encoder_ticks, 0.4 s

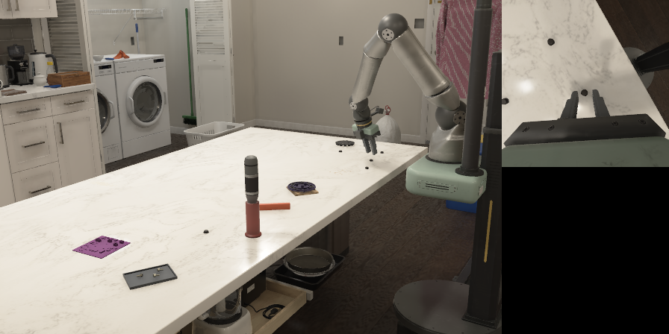R joints -43 32 -50 133 11 32 102, 369 -69 46, -14 -31 -94, -91 42 0, 26. Torso joints 443. Base. Camera -461 1952 604, 56 -78 -28, -82 -57 -3
1555,2416,1482,3567,2169,2417,3207,26,443,0,0,2048

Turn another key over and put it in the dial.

1558,2419,1486,3567,2171,2414,3205,23,443,0,0,2048
